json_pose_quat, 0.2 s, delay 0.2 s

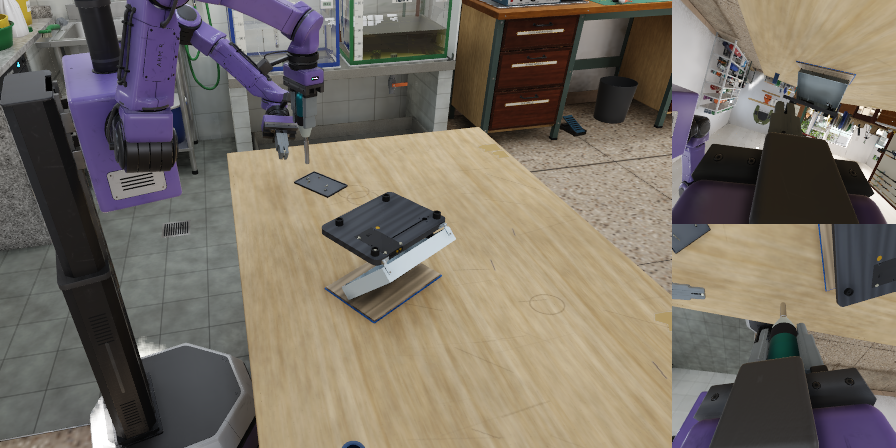R 431 -129 361, -3 -1 -100, 17 -98 0, 35. L 445 73 187, -23 -88 -42, 97 -17 -17, 2. Base. Camera 7 -1210 827, 35 76 -55, 90 -43 -1
{"right": {"position": [0.431, -0.129, 0.361], "rotation": [0.003, 0.996, 0.087, -0.017], "gripper": 0.035}, "left": {"position": [0.445, 0.073, 0.187], "rotation": [0.286, 0.615, 0.576, -0.456], "gripper": 0.002}, "base": [0.000, 0.000, 0.000]}

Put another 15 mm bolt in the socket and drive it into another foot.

{"right": {"position": [0.417, -0.019, 0.375], "rotation": [-0.001, 0.996, 0.088, -0.017], "gripper": 0.001}, "left": {"position": [0.415, 0.042, 0.219], "rotation": [0.406, 0.589, 0.453, -0.532], "gripper": 0.000}}
